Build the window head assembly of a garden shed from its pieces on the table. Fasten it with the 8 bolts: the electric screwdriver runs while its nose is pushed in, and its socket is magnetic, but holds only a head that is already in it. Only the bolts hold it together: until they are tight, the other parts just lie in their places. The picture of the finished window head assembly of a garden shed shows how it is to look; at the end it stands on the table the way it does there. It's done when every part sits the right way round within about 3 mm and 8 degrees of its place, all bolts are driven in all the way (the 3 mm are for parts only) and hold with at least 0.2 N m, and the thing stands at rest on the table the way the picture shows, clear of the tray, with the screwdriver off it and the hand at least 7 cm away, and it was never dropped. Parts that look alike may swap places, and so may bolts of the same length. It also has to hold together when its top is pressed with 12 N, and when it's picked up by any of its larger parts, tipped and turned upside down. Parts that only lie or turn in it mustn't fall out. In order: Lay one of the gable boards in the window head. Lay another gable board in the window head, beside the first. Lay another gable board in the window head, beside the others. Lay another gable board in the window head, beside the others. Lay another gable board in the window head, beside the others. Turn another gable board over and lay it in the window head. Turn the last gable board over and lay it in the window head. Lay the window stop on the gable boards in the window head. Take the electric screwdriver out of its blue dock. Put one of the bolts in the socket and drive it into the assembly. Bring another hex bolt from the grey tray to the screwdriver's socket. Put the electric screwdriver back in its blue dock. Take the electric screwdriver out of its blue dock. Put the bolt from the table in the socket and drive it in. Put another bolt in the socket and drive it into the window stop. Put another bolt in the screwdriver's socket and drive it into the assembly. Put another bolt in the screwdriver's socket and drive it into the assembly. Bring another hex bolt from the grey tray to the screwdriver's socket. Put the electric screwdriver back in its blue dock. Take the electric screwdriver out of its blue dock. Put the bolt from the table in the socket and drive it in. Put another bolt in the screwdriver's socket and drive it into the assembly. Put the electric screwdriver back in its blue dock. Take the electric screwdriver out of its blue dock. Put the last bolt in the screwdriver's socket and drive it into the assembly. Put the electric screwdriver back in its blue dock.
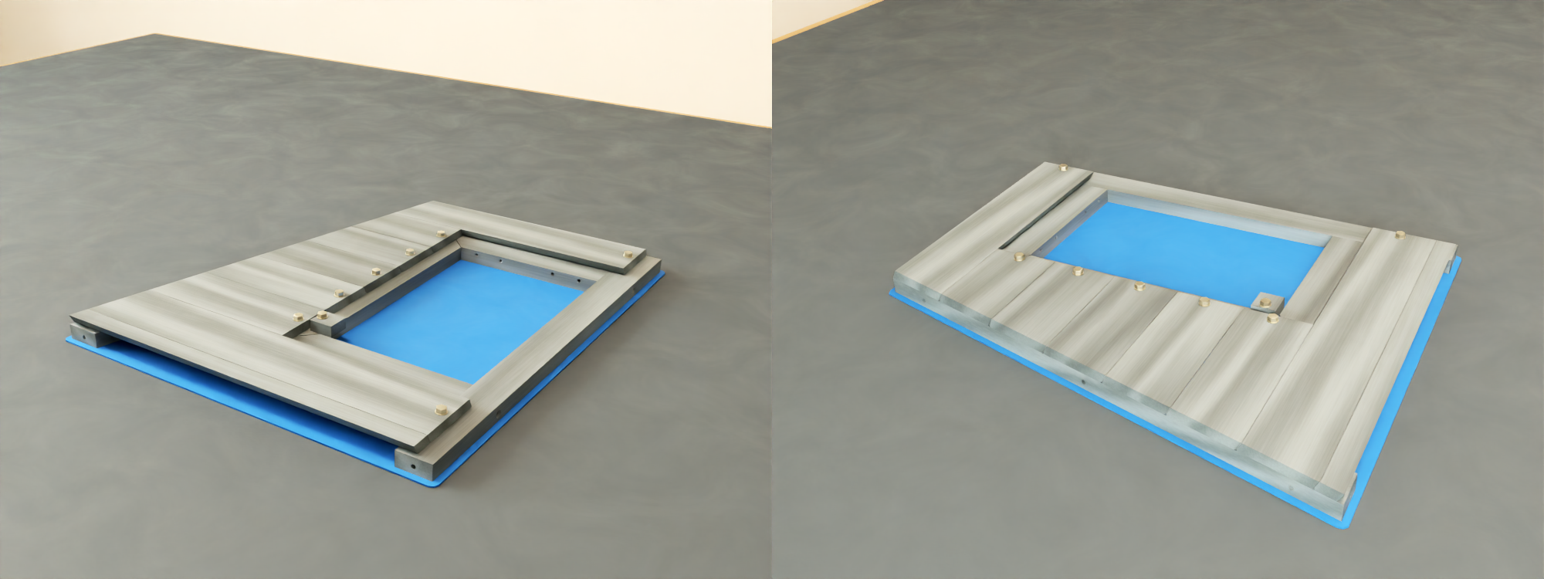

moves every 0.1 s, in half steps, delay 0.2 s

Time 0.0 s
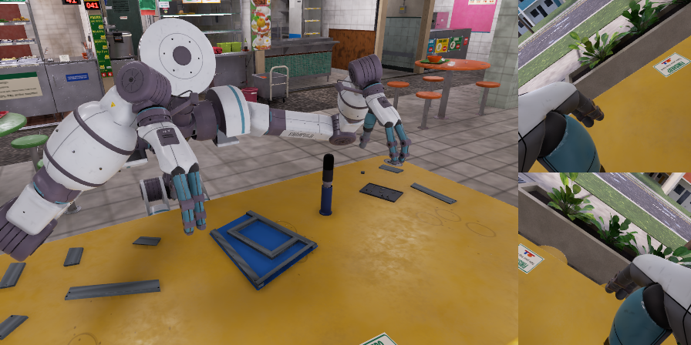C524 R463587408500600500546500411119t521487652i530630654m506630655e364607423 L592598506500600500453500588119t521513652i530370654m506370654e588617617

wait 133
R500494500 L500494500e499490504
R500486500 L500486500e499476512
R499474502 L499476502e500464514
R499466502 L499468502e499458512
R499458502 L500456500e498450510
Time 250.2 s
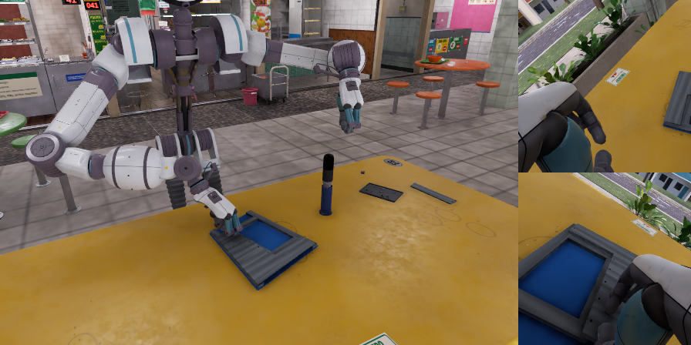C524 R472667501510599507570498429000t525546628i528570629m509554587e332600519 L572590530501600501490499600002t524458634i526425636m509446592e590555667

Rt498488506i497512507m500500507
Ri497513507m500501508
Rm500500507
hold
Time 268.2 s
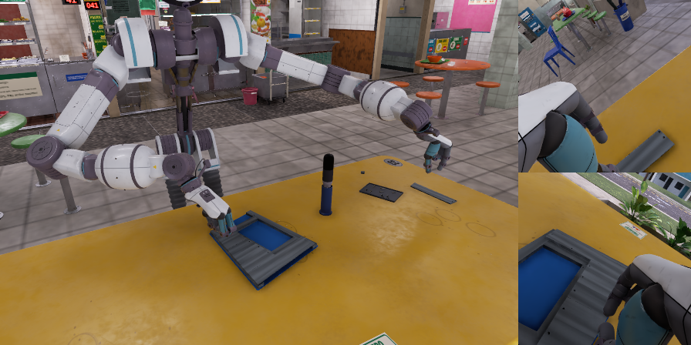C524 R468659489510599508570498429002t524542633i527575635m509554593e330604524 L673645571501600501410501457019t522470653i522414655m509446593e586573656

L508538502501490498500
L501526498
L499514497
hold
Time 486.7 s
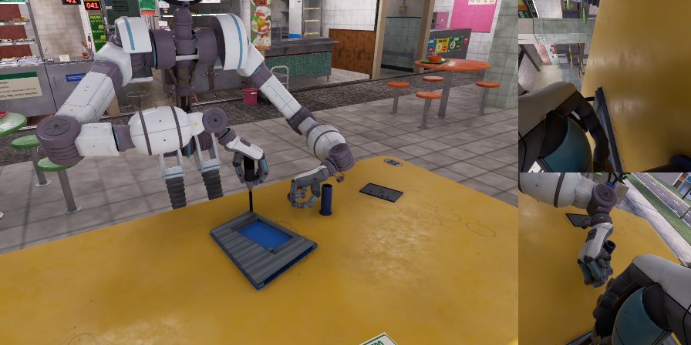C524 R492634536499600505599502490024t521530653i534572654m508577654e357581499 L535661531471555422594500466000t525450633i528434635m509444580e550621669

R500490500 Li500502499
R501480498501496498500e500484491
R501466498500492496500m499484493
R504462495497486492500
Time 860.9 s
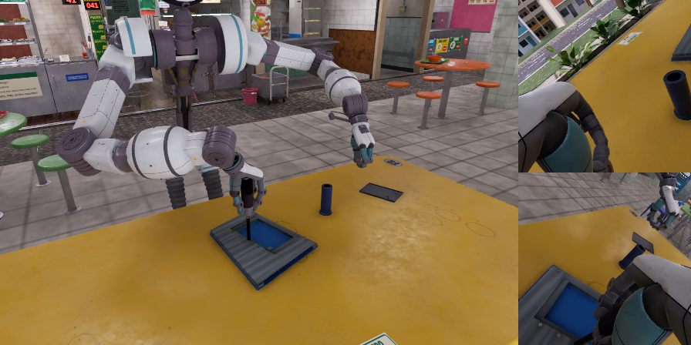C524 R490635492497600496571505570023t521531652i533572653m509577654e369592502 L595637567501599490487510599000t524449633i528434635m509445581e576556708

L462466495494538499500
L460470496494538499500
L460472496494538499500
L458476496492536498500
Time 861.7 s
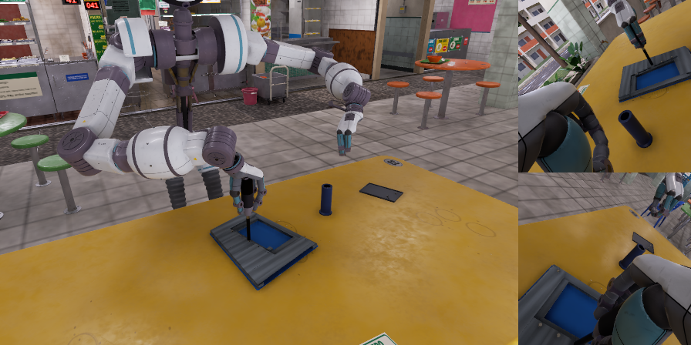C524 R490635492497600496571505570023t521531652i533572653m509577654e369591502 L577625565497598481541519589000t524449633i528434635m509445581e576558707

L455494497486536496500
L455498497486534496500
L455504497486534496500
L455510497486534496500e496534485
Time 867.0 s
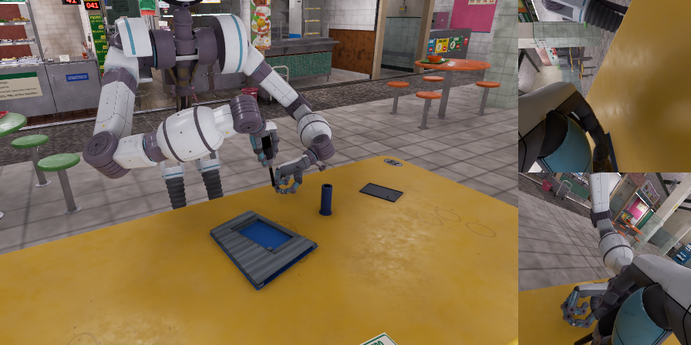C524 R510611538516596523538473588023t521531652i533572654m509577654e388597506 L522661559472555421594500466000t524449633i528434635m509445581e549611698

R517532535507490494500
R510528516
R505520504t503530491
R501510503
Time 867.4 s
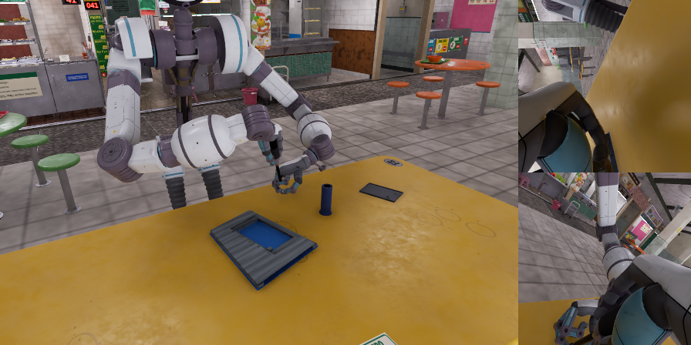C524 R513618545518594528531468589023t521531652i533572654m509577654e393603511 L522661558472555421594500466000t524449633i528434635m509445581e549611698

R500502500
hold
R500498500
hold
hold
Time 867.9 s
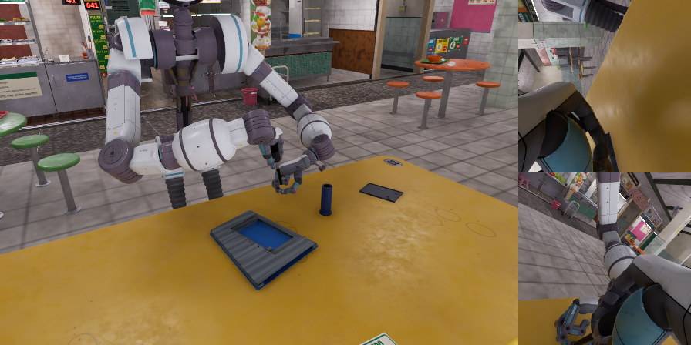C524 R513619545518594528531468589023t521531652i532572654m509577654e393604512 L522661559472555421594500466000t524449633i528434635m509445581e549611698

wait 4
R500500500
R499506502
R500514504
R503522508
R506526512
R506526512
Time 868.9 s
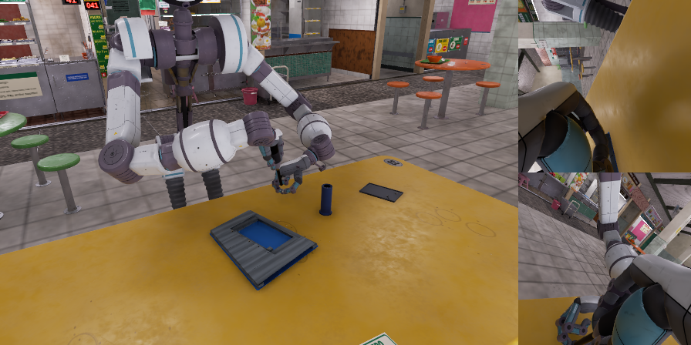C524 R514622546518594528531468589023t521531652i532572654m509577654e393606513 L522661559472555421594500466000t524449633i528434635m509445581e549611698

R505522509e500504504
R504516506
R500510504 L499498502
R497508505
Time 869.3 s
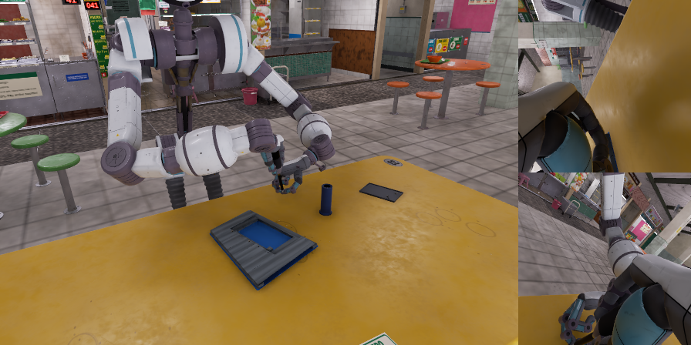C524 R515628548518594528531468589023t521531652i532572654m509577654e393607514 L522661558472555421594500466000t524449633i528434635m509445581e549611698

R496506505
R497504501
R501504498
R504502497
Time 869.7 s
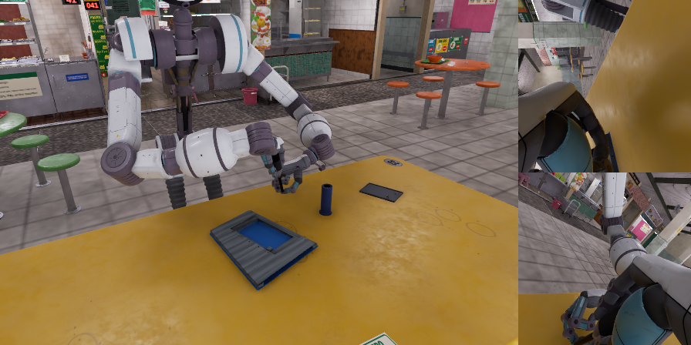C524 R514630549518594528531468589023t521531652i532572654m509577654e392608515 L522661559472555421594500466000t524449633i528434636m509445581e549610699

R504502500
R504500500 Li501503498
hold
R502498501
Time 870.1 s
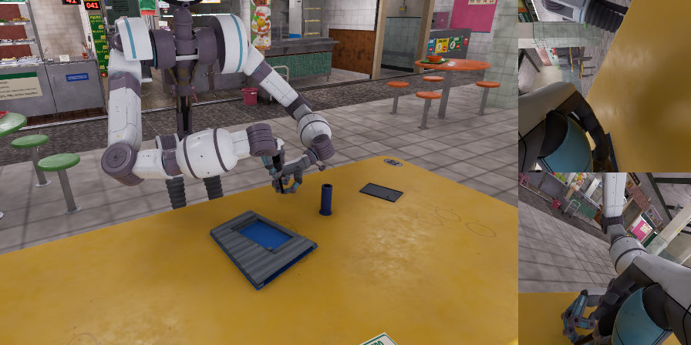C524 R515630549518594528531467589023t521531652i532572654m509577654e393608515 L522661559472555421594500466000t525450633i528434636m509445581e549611699

R501498503 L498500499
R500498504
R497498505 L500498500
hold
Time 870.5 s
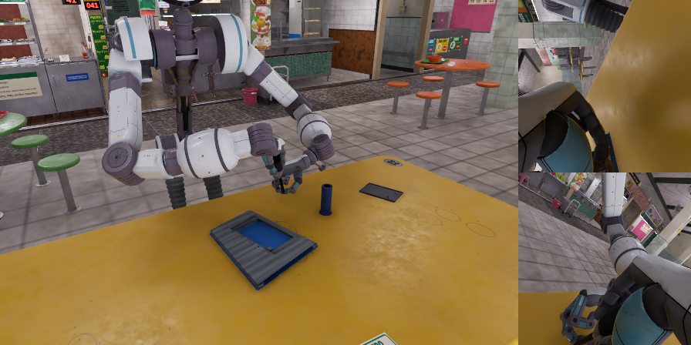C524 R516630549518594528531468589023t521531652i532572654m509577654e393608515 L522661559472555421594500466000t525450633i528434635m509445581e549611698

R497500501t503530490
R496502498 L500500500
hold
R498500499
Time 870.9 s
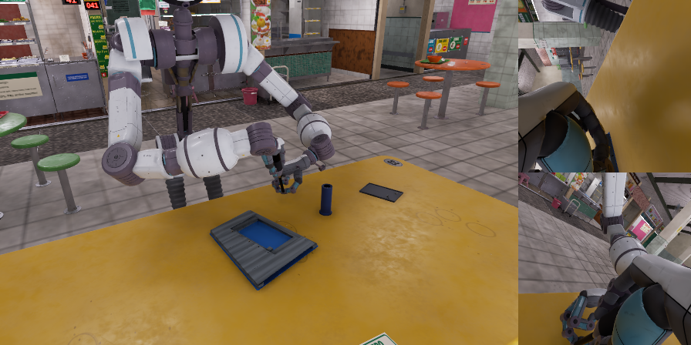C524 R515630549518594528531468589023t520531652i532572654m509577654e393608515 L522661559472555421594500466000t525450633i528434635m509445581e549611698

R498500499
R501500498
hold
Lt499498500
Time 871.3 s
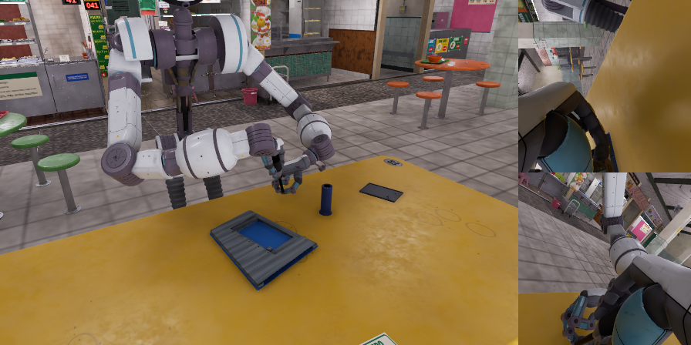C524 R515630549518594528531467589023t520531652i532572654m509577654e392609515 L522661559472555421594500466000t525450633i528434635m509445581e549611698

R502500501
hold
R501498503
R501498503
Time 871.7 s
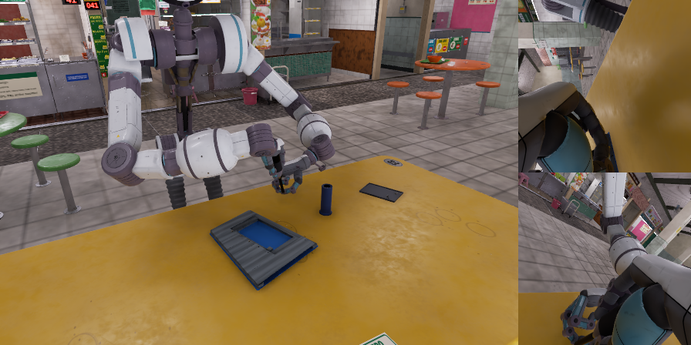C524 R515630549518594528531467589023t520531652i532572654m509577654e393608515 L522661559472555421594500466000t525450633i528434635m509445581e549611698

hold
R499498502
Li500504498
R497500501
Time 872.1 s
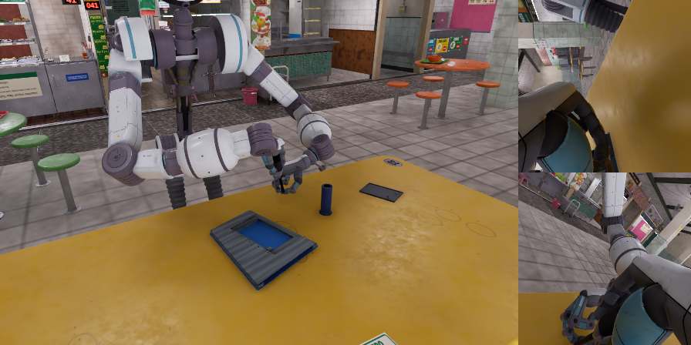C524 R515630549518594528531468589023t520531652i532572654m509577654e393608515 L522661559472555421594500466000t525449633i528434635m509445581e549611699

hold
Rt503530491
hold
hold
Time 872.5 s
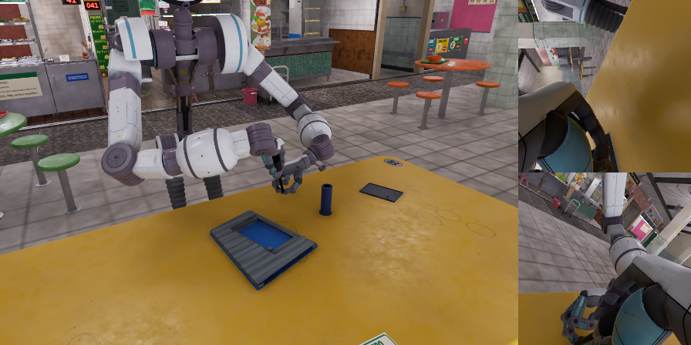C524 R515630549518594528531468589023t520531652i532572654m509577654e393608515 L522661559472555421594500466000t525450633i528434636m509445581e549611698

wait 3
R502498501
R502498501501506503500
R503498499503520508500
R503498499506530512500
R502498501506534512500
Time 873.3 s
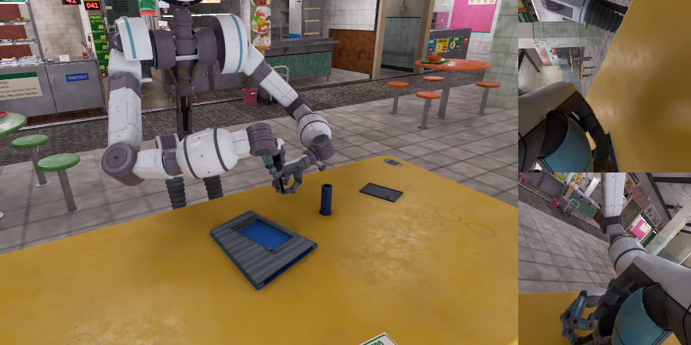C524 R515630549517594528535468588023t520531652i532572654m509577654e391609516 L522661559472555421594500466000t525450634i528434635m509445581e549611698

R502498501506534512500
R503500499506534512500e469506501
R503500499506534510500
R502500501506536510500
